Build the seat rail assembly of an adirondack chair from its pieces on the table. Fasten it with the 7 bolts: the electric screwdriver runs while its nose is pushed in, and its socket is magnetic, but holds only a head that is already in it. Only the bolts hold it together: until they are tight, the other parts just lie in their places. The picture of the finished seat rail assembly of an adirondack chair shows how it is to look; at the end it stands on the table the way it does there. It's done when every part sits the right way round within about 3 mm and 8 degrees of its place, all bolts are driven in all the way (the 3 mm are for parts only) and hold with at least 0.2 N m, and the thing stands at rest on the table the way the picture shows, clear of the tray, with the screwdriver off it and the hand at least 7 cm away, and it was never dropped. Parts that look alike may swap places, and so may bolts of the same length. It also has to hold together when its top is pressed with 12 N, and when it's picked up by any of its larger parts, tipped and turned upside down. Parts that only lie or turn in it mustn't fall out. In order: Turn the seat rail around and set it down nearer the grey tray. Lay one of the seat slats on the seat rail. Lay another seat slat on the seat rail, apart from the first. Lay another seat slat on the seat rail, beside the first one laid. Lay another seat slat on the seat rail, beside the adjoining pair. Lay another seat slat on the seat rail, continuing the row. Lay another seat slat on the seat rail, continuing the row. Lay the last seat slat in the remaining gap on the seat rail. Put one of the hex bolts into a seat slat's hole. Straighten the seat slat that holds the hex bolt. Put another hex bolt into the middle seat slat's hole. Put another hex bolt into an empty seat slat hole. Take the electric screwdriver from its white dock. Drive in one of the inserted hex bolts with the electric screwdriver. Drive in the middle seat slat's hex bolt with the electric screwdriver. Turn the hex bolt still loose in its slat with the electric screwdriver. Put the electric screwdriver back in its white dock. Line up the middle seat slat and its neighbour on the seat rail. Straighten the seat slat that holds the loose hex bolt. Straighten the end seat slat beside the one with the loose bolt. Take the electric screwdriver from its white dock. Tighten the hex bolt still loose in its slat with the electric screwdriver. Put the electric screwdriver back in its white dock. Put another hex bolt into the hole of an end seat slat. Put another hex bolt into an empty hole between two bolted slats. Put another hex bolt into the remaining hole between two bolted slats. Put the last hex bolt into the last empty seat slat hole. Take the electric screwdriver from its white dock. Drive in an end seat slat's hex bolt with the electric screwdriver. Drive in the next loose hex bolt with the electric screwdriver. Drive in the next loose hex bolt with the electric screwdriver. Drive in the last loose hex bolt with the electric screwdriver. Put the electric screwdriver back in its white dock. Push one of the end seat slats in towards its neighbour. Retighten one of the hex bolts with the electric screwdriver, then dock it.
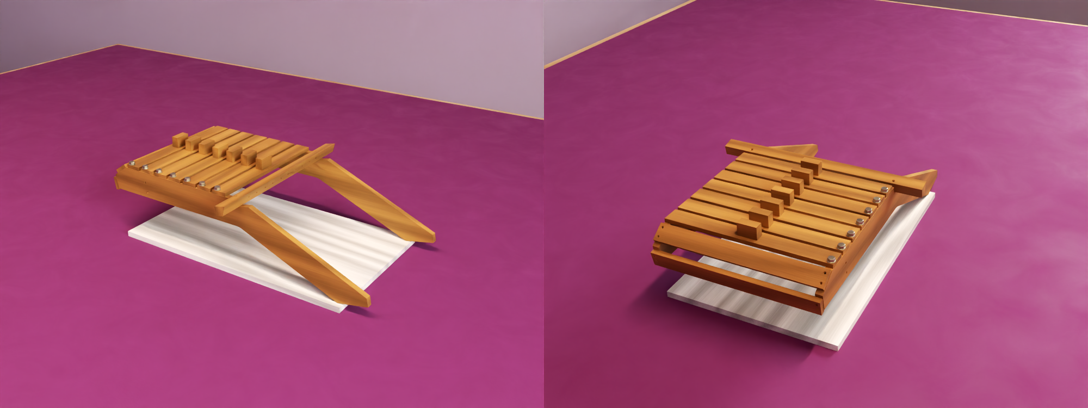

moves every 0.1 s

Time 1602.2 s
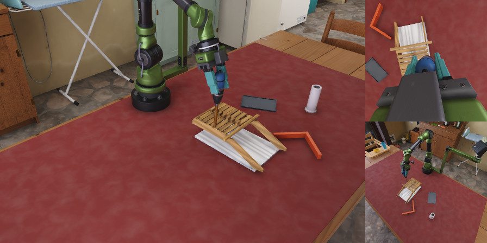C535 R532632479528591470430498428040e468559553

hold
hold
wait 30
R500498500
hold
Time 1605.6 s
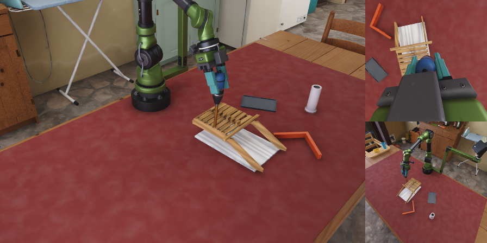C535 R532632479528591470430498428040e468559553

hold
R499499500
hold
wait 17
R499499501
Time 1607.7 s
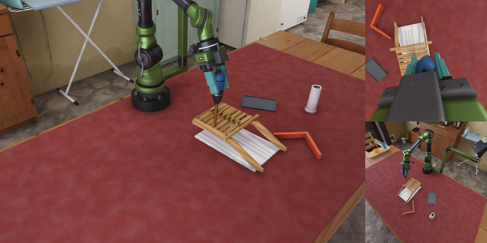C535 R532631479528591470430498428040e468559554

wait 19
R500500501
R500501501
R500501500
hold
hold
hold
hold
hold
hold
hold
hold
hold
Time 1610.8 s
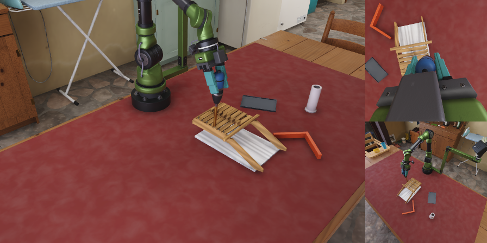C535 R532631479529591470430498428040e467559554

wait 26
R498500500500500498500
R495500500500500495500
R494500496503500495500
R496500493506500497500
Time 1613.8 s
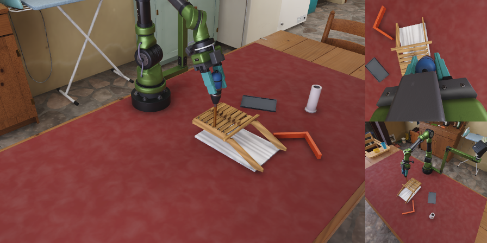C535 R530632478533590471430502428040e466559554

R502500492507500501500
R507501494505500505500
R510501499502499508500
R510500503499499508500
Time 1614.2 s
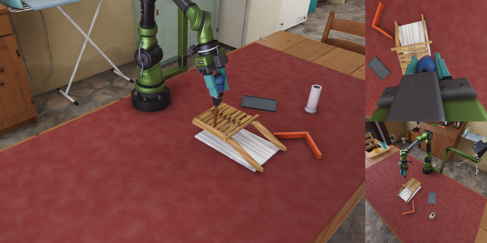C535 R532632476528593477431503428040e473559550

R508500506496500507500
R506499508494500505500
R502499510492500502500
R498499511492500499500
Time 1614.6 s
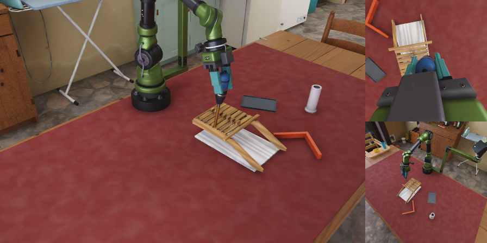C535 R535632479522593469431492428040e471559552

R494498509494499496500
R491499506496499493500
R489499502499500492500e478501505
R490499498501500493500
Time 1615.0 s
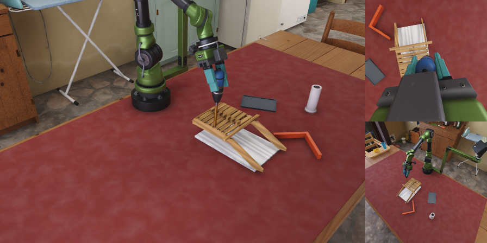C535 R531632482530588463430494428040e462559556

R497500494504500498500
R503500491507500503500
R505500493506500504500
R502501497
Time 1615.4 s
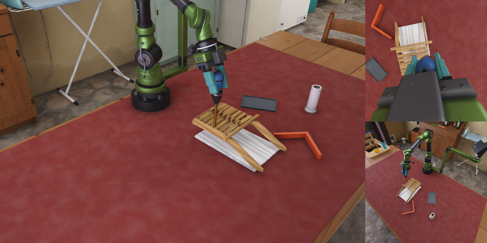C535 R531632479529591470431499428040e466559553

R500501500500500501500
hold
hold
hold
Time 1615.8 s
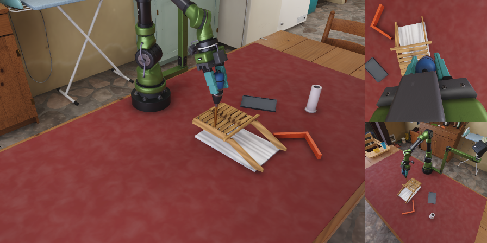C535 R532632479529591470431498428040e466559553

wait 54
R500501500
R501502500
R502503500
R502504500
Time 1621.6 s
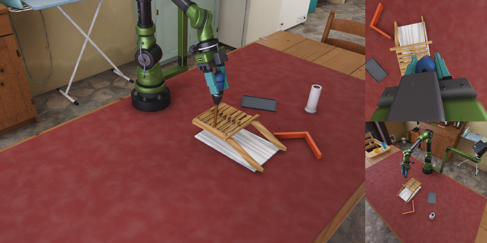C535 R532632479529591470431498428040e467559553

hold
R501503501
hold
hold
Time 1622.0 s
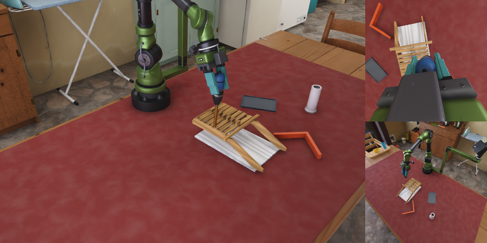C535 R532632479528591470431498428040e467559553

R501501500
R501499500
hold
hold
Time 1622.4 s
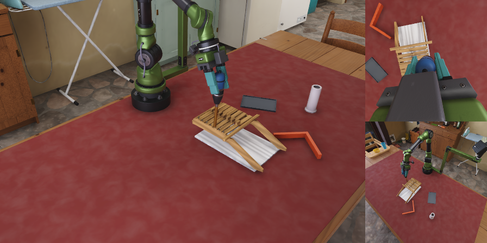C535 R532632479528591470431498428040e467559553

hold
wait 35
R501502501
R501504501
hold
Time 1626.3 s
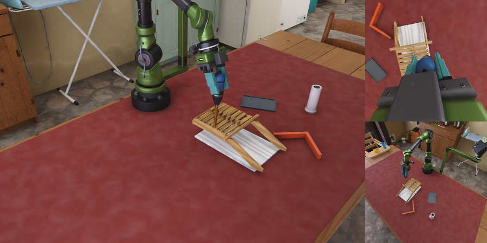C535 R532632479528591470431497428040e467559553

hold
R500503500
hold
hold
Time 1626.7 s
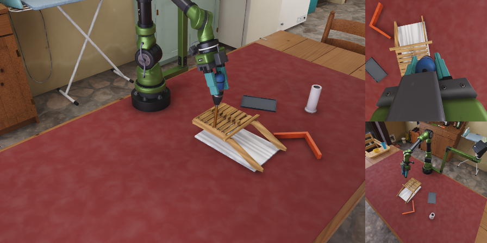C535 R532633479528591470431498428040e467559553

hold
R501503500
hold
hold
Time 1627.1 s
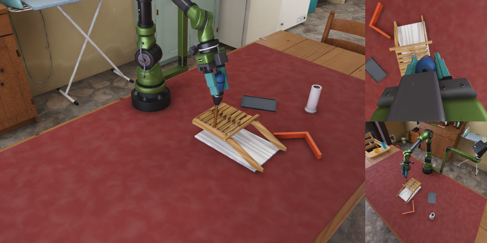C535 R532633479528591470431498428040e467559553

hold
hold
R500503501
hold
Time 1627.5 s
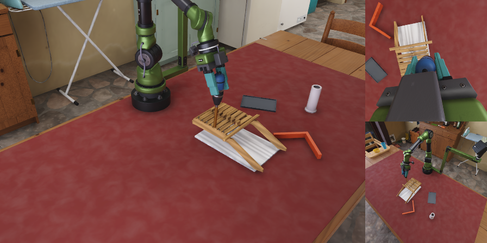C535 R532633479529591470431498428040e467559553

hold
hold
R500503500
hold
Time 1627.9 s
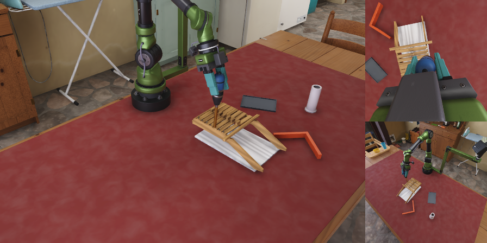C535 R532633479529591470431498428040e467559553

hold
hold
hold
hold
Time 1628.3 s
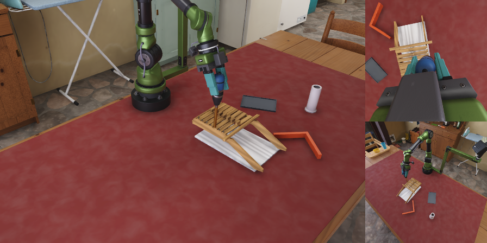C535 R532633479529591470431498428040e467559553

hold
hold
R501503501
hold
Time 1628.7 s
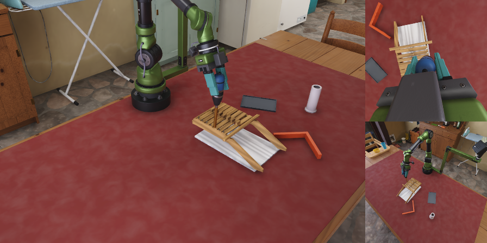C535 R532633479528591470431498428040e467559553

hold
hold
hold
hold
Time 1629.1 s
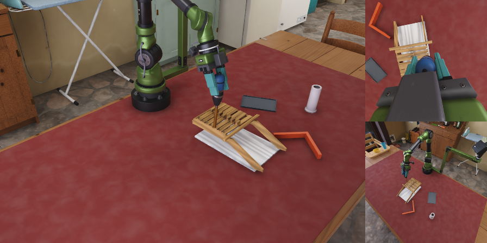C535 R532633479528591470431497428040e467559553

hold
hold
R500502501
hold
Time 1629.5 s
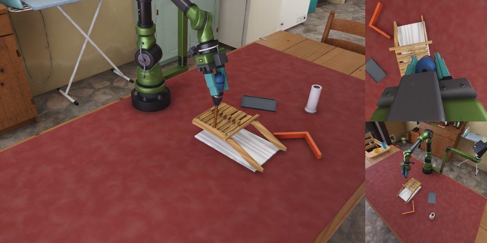C535 R532633479529591470431498428040e467559553

R500502500
hold
hold
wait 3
R501503500
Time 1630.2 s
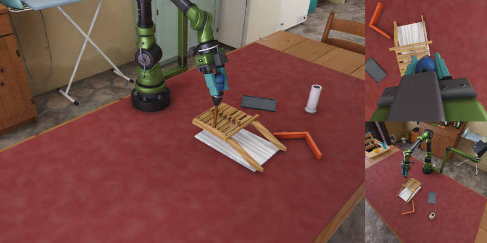C535 R532633479529591470431498428040e467559553

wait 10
R500503500
R501503500
hold
R501503501
hold
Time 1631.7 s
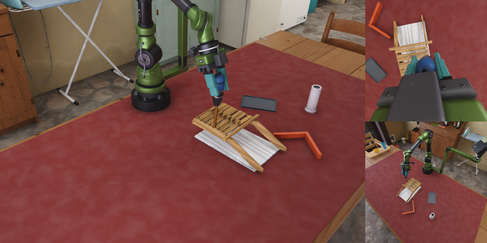C535 R532634479528591470431498428040e468559553

R500503501
hold
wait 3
R500502500
R500500500
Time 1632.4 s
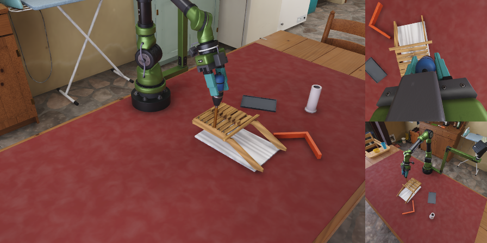C535 R532633479529591470431498428040e467559553

R500499500
hold
hold
hold
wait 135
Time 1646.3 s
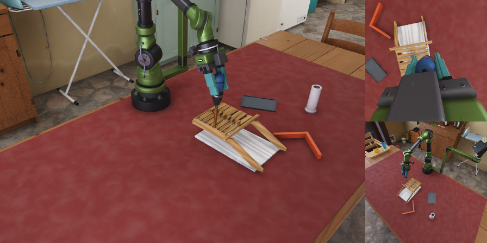C535 R532633479529591470431498428040e467559553

hold
hold
hold
hold
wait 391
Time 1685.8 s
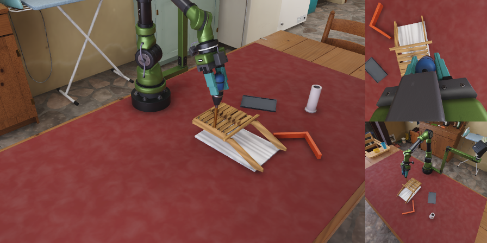C535 R532633479529591470431498428040e467559553

R501501499501500501500
R503501496503500503500
R506501493505500505500
R509502490507500507500
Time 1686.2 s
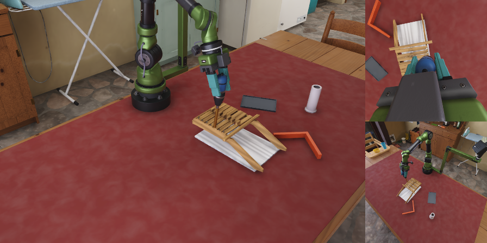C535 R534633477524594475431499428040e472559551

R512503487509500510500
R514504486509500511500
R514504487509500510500
R514505488508500510500
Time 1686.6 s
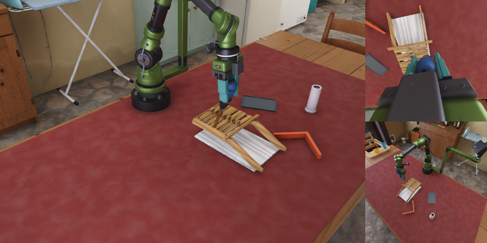C535 R539635472508599491431499428040e490563542

R514506488508500509500
R513506488508500508500
R511505490507500506500
R509502493504500504500
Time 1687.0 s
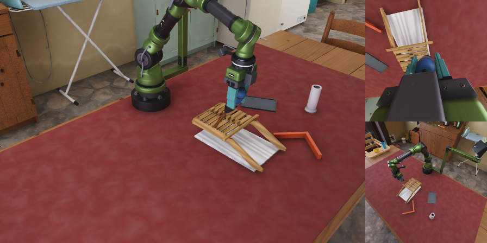C535 R544637467495600502431498428040e504572532

R506498495502500502500
R503493497500500500500
R500488499498500497500
R493484505493500493500
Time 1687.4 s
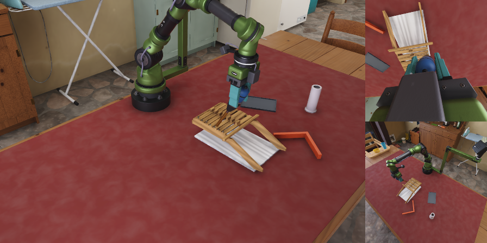C535 R544634466497600501431499428040e505573530

R483481515487500487500
R475482524484500484500
R471486531485500484500
R471492531487500486500
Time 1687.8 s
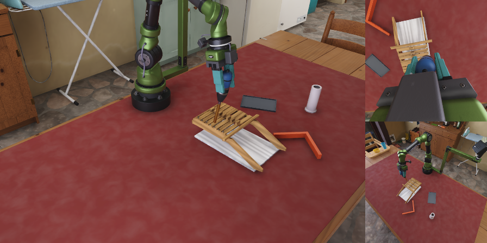C535 R534628477520596479431498428040e480560548

R474498527489500488500
R481502520493500492500
R489503511497500497500
R494502504
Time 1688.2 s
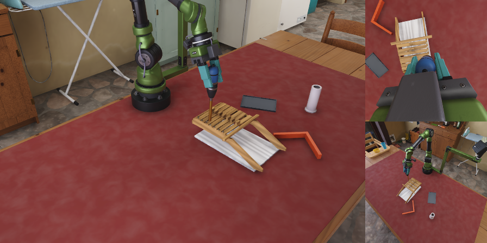C535 R527629484529591470430498428040e459559556

hold
hold
hold
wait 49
R499500501
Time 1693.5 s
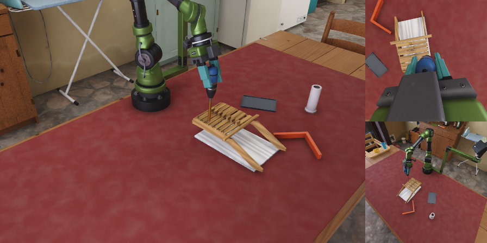C535 R527629484529591470430498428040e458559556

R498500501
R498501502
R497501503
R497501503501500501500
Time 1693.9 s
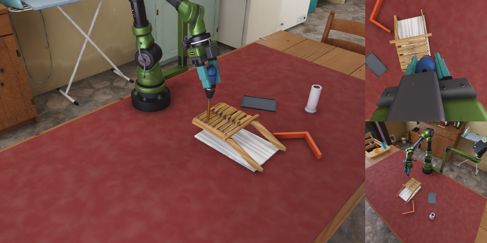C535 R526630485528591470430498428040e457559557

R497501502
hold
hold
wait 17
R499499499
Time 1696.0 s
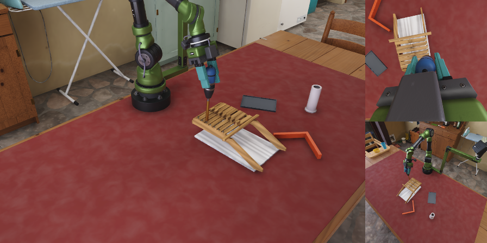C535 R525631486528592471430498428040e457559557

R498499499
hold
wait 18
R500500500
R501501500
